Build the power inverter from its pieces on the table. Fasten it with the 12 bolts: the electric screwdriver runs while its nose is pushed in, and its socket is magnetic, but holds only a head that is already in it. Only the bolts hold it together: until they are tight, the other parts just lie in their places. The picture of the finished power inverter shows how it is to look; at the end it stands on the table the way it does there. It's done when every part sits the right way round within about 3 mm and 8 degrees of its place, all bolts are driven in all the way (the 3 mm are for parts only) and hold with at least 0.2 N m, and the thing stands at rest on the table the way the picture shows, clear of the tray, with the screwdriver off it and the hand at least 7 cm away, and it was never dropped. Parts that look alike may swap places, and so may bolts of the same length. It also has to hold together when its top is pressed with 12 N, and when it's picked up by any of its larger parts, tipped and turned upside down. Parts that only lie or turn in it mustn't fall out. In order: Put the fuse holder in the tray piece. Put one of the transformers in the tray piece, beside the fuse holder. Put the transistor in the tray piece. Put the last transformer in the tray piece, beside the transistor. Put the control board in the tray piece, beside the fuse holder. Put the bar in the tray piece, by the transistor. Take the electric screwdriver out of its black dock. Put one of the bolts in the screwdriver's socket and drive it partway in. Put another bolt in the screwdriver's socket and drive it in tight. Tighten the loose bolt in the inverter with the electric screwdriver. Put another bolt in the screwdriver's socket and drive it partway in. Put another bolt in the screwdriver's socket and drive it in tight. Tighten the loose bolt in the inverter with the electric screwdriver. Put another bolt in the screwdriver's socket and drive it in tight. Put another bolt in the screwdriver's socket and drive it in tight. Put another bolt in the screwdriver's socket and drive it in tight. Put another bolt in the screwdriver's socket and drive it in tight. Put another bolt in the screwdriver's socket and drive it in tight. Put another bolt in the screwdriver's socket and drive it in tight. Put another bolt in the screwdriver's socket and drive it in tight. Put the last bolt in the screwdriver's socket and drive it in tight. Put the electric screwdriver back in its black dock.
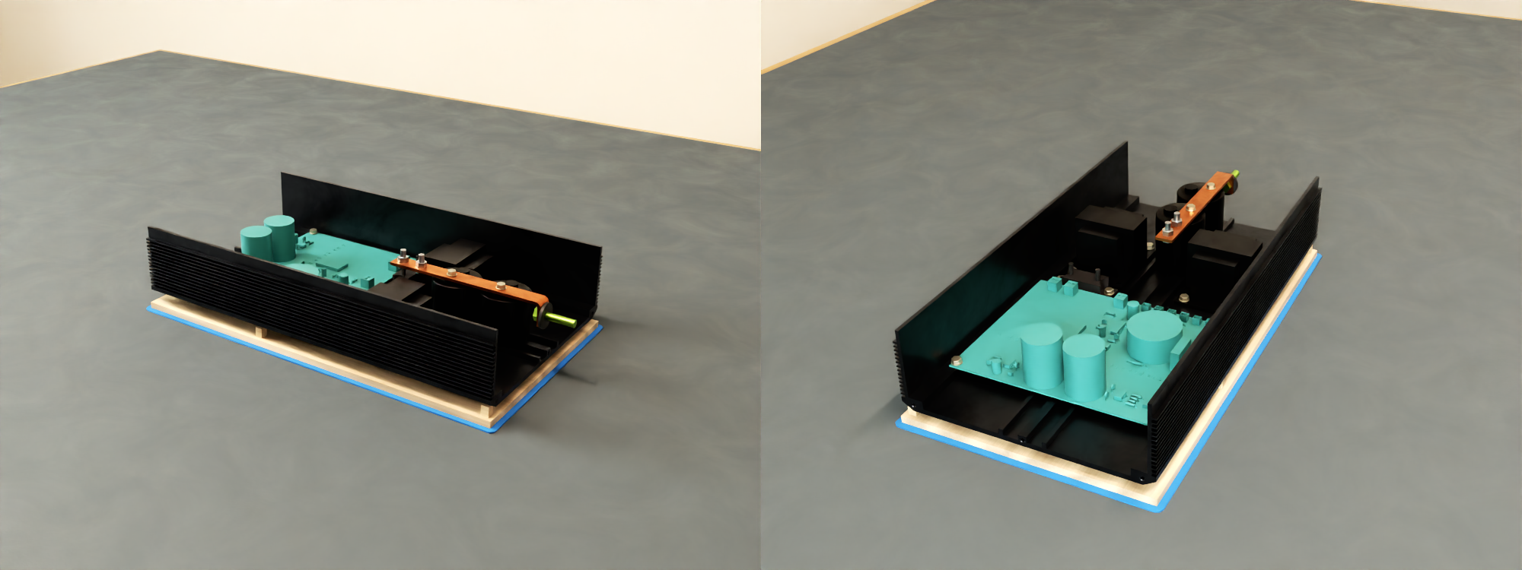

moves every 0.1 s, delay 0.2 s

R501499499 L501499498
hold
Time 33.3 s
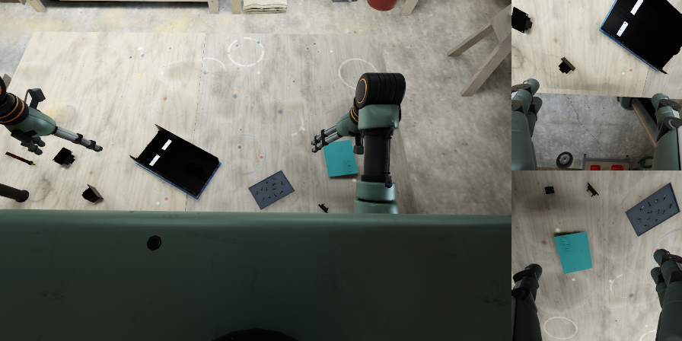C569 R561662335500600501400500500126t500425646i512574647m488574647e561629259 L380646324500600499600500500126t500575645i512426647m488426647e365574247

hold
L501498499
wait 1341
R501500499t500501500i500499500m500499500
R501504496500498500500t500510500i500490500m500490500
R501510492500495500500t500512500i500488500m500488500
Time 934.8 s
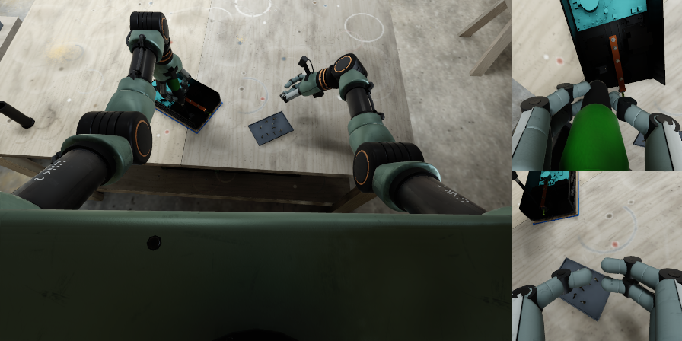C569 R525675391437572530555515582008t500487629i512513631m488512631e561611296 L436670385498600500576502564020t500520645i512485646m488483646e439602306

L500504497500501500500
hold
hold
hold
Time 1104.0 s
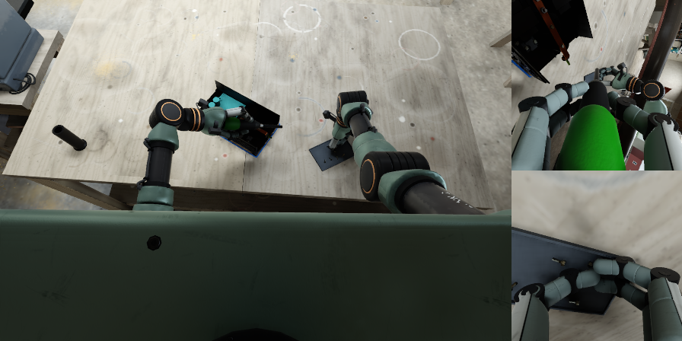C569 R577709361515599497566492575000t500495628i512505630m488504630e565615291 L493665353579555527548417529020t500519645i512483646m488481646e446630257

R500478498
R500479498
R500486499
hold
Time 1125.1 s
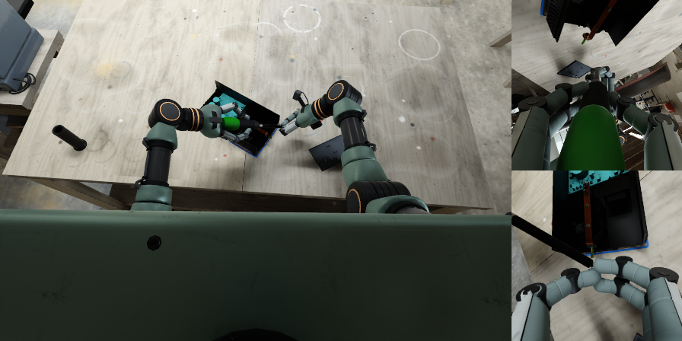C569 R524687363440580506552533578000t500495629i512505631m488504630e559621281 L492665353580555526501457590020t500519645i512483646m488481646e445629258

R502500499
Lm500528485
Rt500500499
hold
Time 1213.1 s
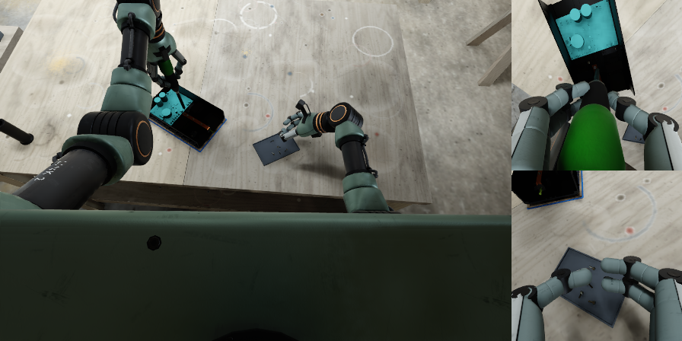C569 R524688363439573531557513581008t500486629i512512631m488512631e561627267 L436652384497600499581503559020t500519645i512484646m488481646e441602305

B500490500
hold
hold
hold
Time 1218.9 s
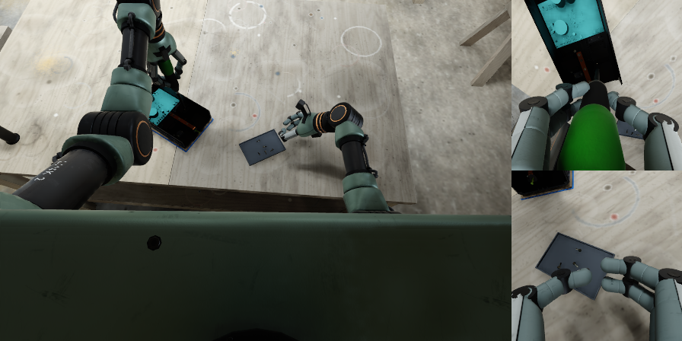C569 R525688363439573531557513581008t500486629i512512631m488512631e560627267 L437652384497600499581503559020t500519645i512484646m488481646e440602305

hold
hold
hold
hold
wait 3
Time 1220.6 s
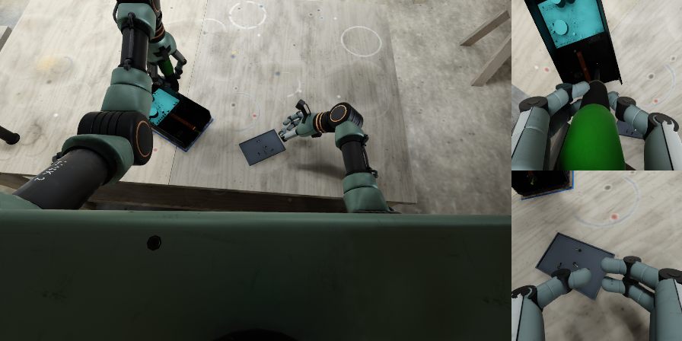C569 R525688363439573531557513581008t500486629i512512631m488512631e560627267 L437652384497600499581503559020t500519645i512484646m488481646e440602305

hold
hold
hold
hold
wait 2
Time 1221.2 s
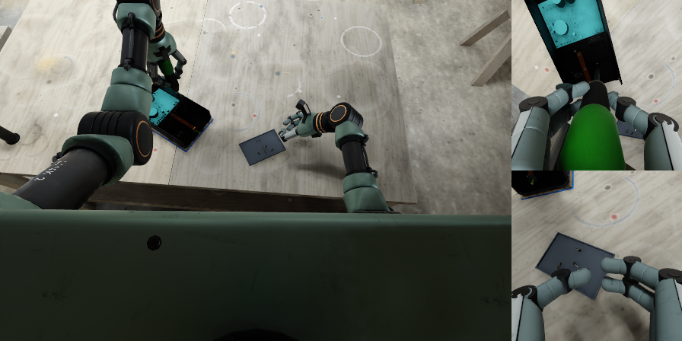C569 R525688363439573531557513581008t500486629i512512631m488512631e560627267 L437652384497600499581503559020t500519645i512484646m488481646e440602305

hold
hold
hold
hold
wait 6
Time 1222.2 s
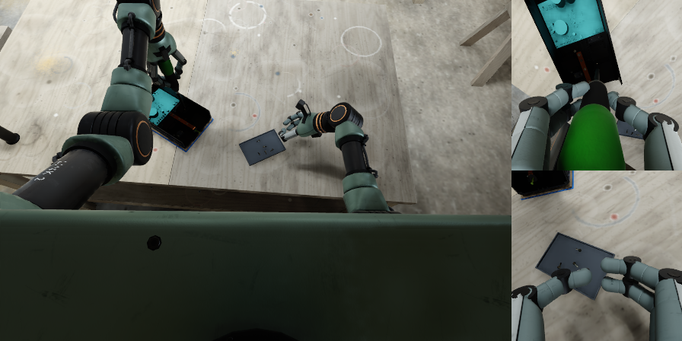C569 R525688363439573531557513581008t500486629i512512631m488512631e560627267 L437652384497600499581503559020t500519645i512484646m488481646e440602305

hold
hold
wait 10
L500501498
L500505498
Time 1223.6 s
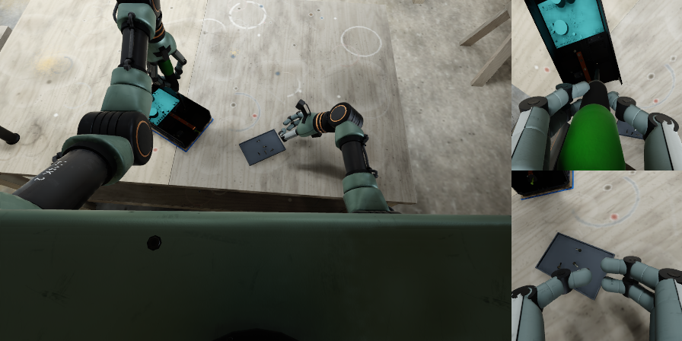C569 R525688363439573531557513581008t500486629i512512631m488512631e560627267 L437652384497600499581503559020t500519645i512484646m488481646e440602305

L499512498
L498517498
L498519498
L499519498
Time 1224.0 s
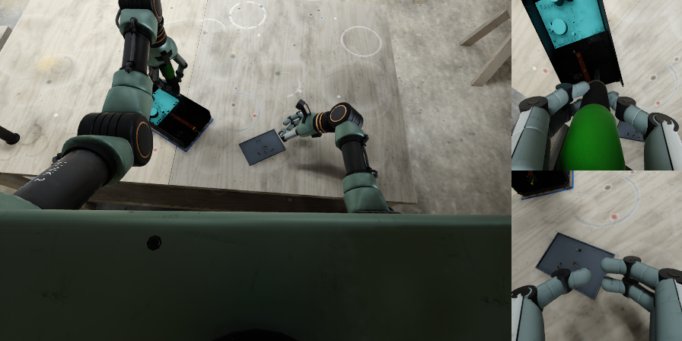C569 R525688363439573531557513581008t500486629i512512631m488512631e560627267 L436658384497600499581503559020t500519645i512484646m488481646e439603305

L500516498
L500510499
L500505499
L500501499
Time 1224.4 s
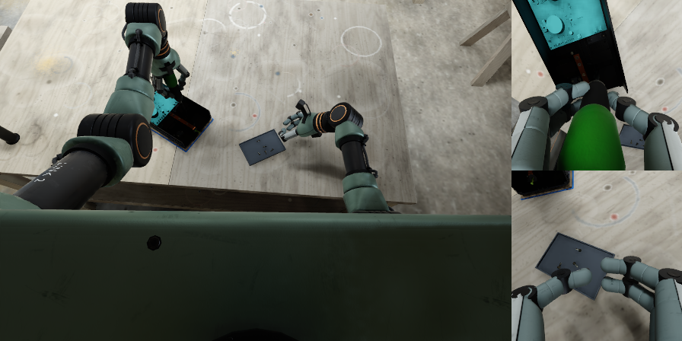C569 R525688363439573531557513581008t500486629i512512631m488512631e560627267 L436666384497600498581503559020t500519645i512484646m488481646e439603305

hold
hold
hold
L501498498
hold
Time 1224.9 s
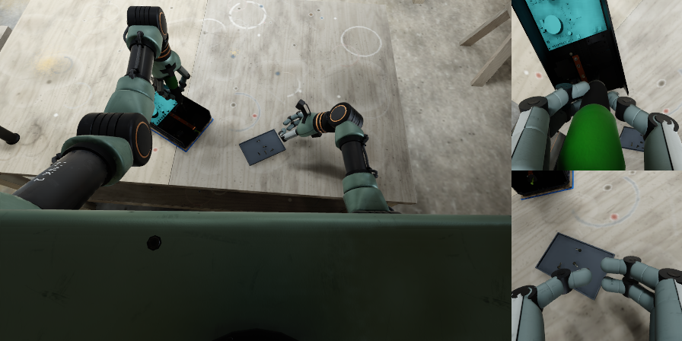C569 R525688363439573531557513581008t500486629i512512631m488512631e560627267 L436667384497600499581503559020t500519645i512484646m488481646e439602305

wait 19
L500498499
hold
L500499499
L500499499
L500499499
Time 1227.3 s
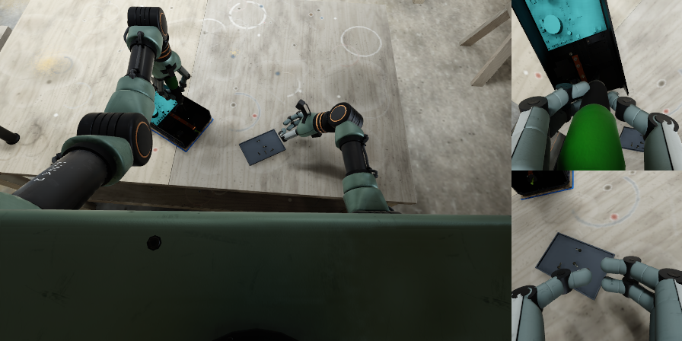C569 R525688363439573531557513581008t500486629i512512631m488512631e560627267 L436667384497600499581503559020t500519645i512484646m488481646e439602305

L500499499
hold
hold
L501498498
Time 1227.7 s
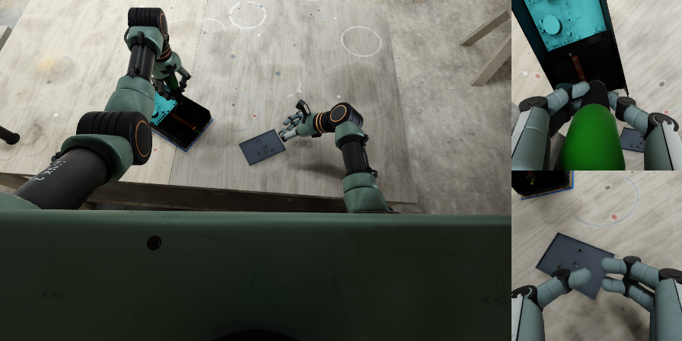C569 R525688363439573531557513581008t500486629i512512631m488512631e560627267 L436668385497600499581503559020t500519645i512484646m488481646e439602305

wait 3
L500499499
L500501499
L500502499
L500503498
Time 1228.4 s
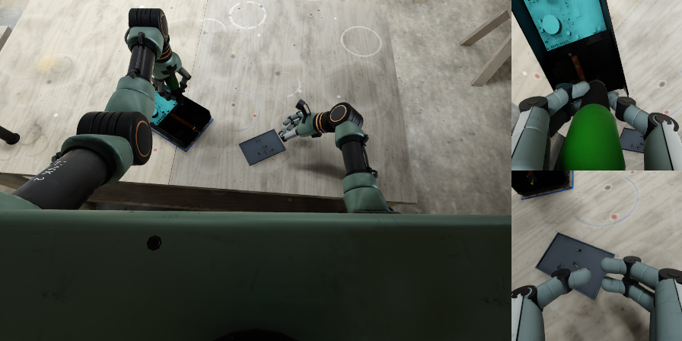C569 R525688363439573531557513581008t500486629i512512631m488512631e560627267 L436668385497600499581503559020t500519645i512484646m488481646e439602306

L500504497
L500504497
hold
L500504497
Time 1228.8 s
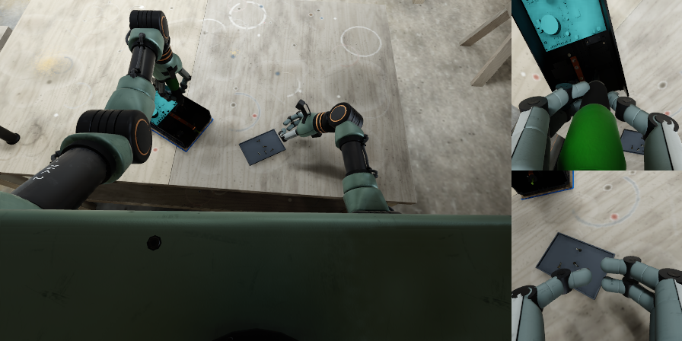C569 R524688364439573531557513581008t500486629i512512631m488512631e560627267 L436670385497600499581503559020t500519645i512484646m488481646e439601306

hold
hold
L500503496
L500504496
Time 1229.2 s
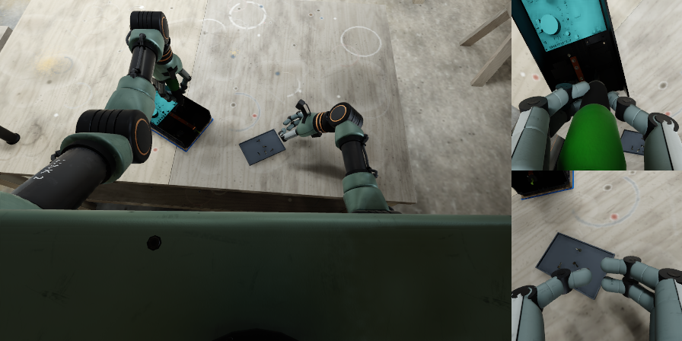C569 R524688364439573531557513581008t500486629i512512631m488512631e560627267 L435670385497600499581503559020t500519645i512484646m488481646e439601306

hold
L500504497
hold
L500504497
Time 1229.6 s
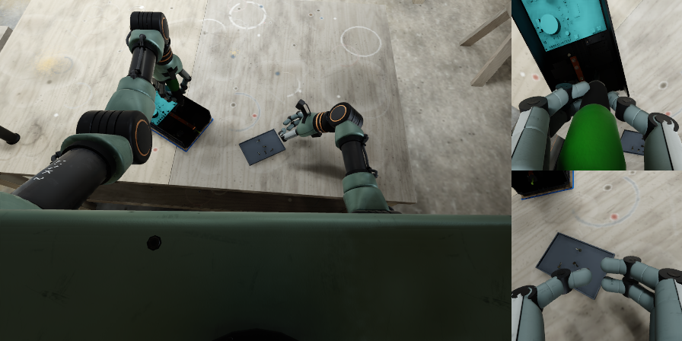C569 R524688364439573531557513581008t500486629i512512631m488512631e560627268 L435670385497600499581503559020t500519645i512484646m488481646e439602306

hold
hold
hold
L500504497
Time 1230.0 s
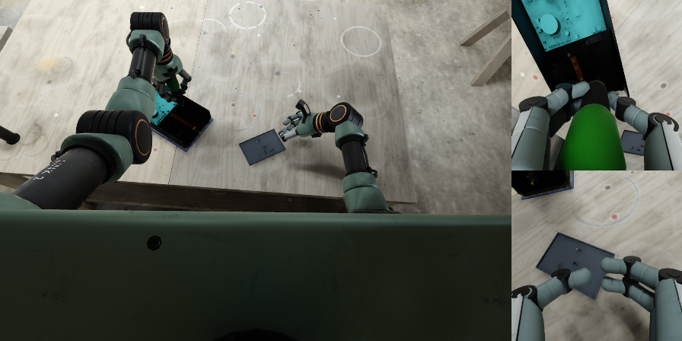C569 R524688364439573531557513581008t500486629i512512631m488512631e560627268 L435670385497600499581503559020t500519645i512484646m488481646e439602306

hold
L500504497
hold
hold
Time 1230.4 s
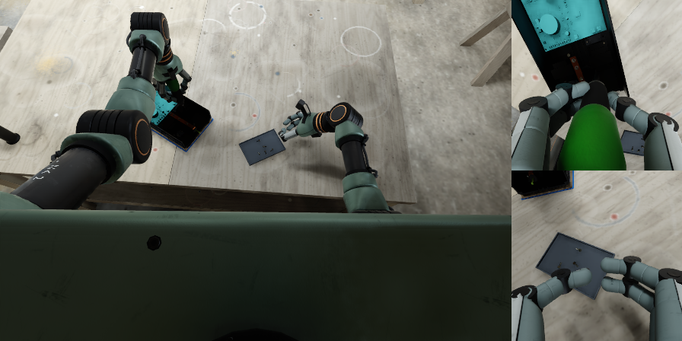C569 R524688364439573531557513581008t500486629i512512631m488512631e560627268 L435670385497600499581503559020t500519645i512484646m488481646e439602306

L500504497
hold
hold
L500505496
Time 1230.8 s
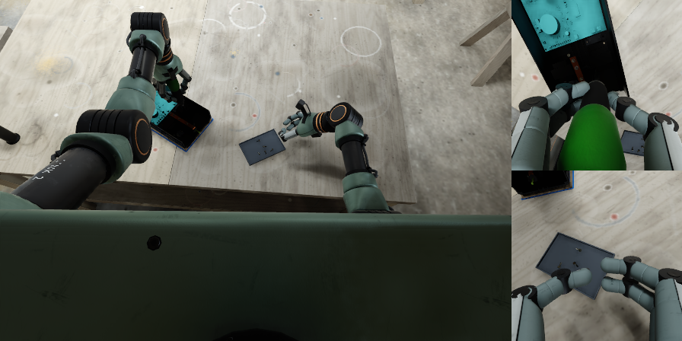C569 R524688364439573531557513581008t500486629i512512631m488512631e560627268 L435670385497600499581503559020t500519645i512484646m488481646e439601306

hold
L500504497
hold
hold
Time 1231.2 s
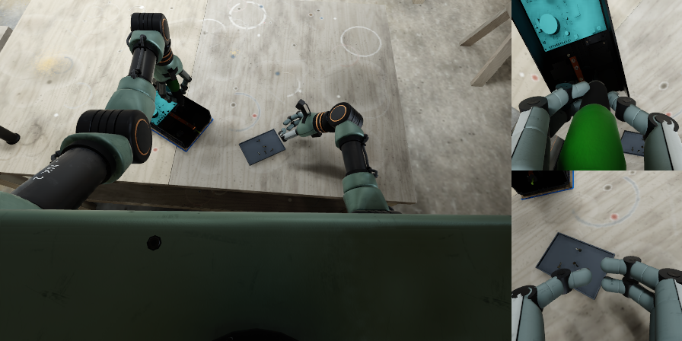C569 R524688364439573531557513581008t500486629i512512631m488512631e560627268 L435671385497600499581503559020t500519645i512484646m488481646e439601306

L500505496
hold
hold
hold
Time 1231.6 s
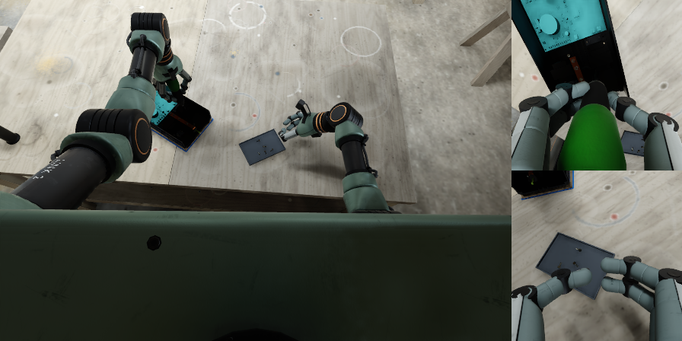C569 R524688364439573531557513581008t500486629i512512631m488512631e560627268 L435671385497600499581503559020t500519645i512484646m488481646e439601306

hold
hold
hold
hold
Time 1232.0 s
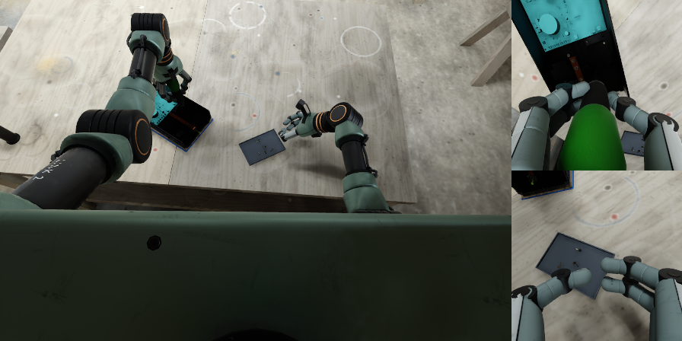C569 R524688364439573531557513581008t500486629i512512631m488512631e560627268 L435671385497600499581503559020t500519645i512484646m488481646e439601306

L500505497
hold
hold
hold
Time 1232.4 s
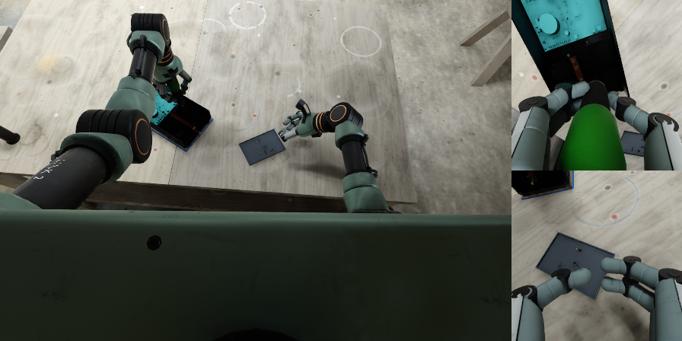C569 R524688364439573531557513581008t500486629i512512631m488512631e560627268 L435671385497600499580503559020t500519645i512484646m488481646e439601307

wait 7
Lt500470484i500523489m500525489
L500505496t500485494i500512496m500513496
Lt500501500i500500501m500500501
Lt500502500i500499500m500499500
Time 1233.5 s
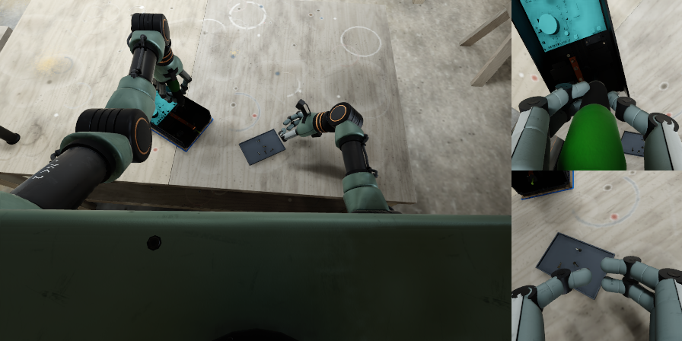C569 R524688364439573531557513581008t500486629i512512631m488512631e560627268 L435671385497600499581503559022t500520645i512483646m488480646e439601307

Lt500502500i500497500m500497500
L500505497t500502500i500497500m500497500
Lm500498500
Li500498500
Li500499500
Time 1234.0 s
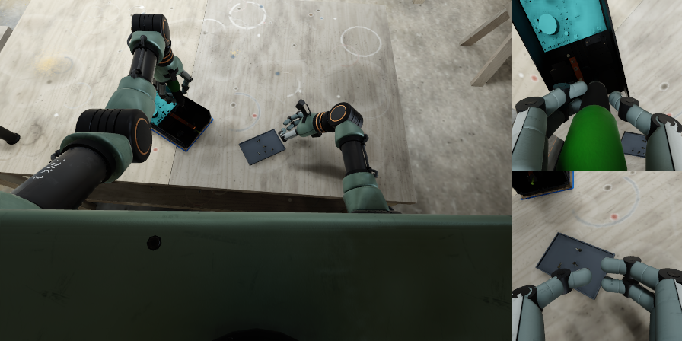C569 R524688364439573531557513581008t500486629i512512631m488512631e560627268 L436671385497600499581503559028t500523645i512479646m488477646e439601307

Li500497500
L500504495498500499500t500501500
hold
L500505496i500501500
Lt500496500i500505500m500504500
hold
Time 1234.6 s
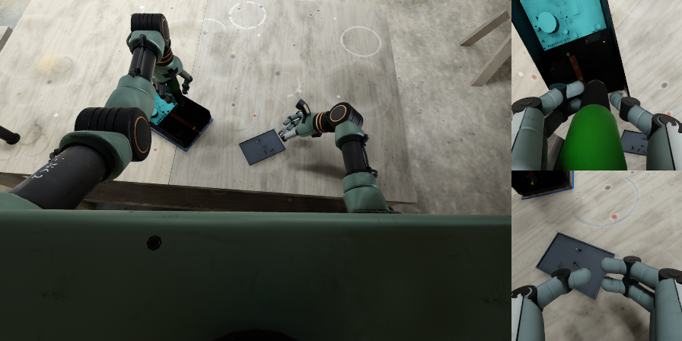C569 R524688364439573531557513581008t500486629i512512631m488512631e560627268 L436671385498600498581503559030t500524645i512477646m488477646e439601307

Lt500496500i500505500m500504500
Lt500499500i500501500m500500501
Lt500487495i500511496m500510497
Lt500474488i500520492m500520492
Lt500468482i500526488m500526488
Lt500469483
